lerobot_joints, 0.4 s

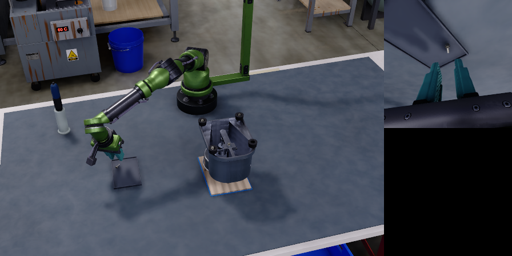R joints 29 65 -46 56 -7 116 105, 306 -375 56, -32 27 -91, -52 -85 -7, 24. Camera 1641 -423 1209, -76 19 -62, 25 97 -2
{"j1.pos": 29.3, "j2.pos": 65.5, "j3.pos": -45.7, "j4.pos": 56.1, "j5.pos": -7.3, "j6.pos": 116.2, "j7.pos": 105.2, "grip.pos": 26}

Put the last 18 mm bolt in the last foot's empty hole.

{"j1.pos": 27.3, "j2.pos": 66.9, "j3.pos": -47.3, "j4.pos": 57.8, "j5.pos": -5.0, "j6.pos": 112.1, "j7.pos": 110.1, "grip.pos": 26}
